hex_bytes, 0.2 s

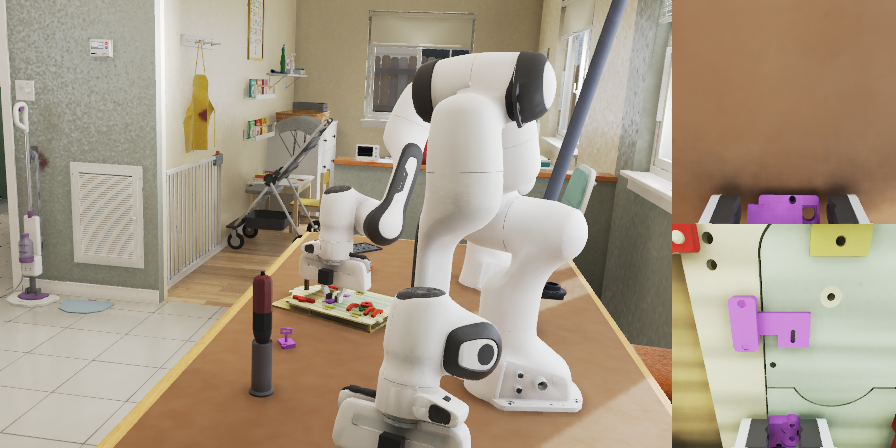R 17 553 1638, 0 100 0, 84 0 -54, 17. L 109 572 862, -10 98 -19, 90 1 -43, 50. Camera 590, 1 22 98, 100 -4 0

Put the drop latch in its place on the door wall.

8017FF800800800800FFF8007FF800800800800605
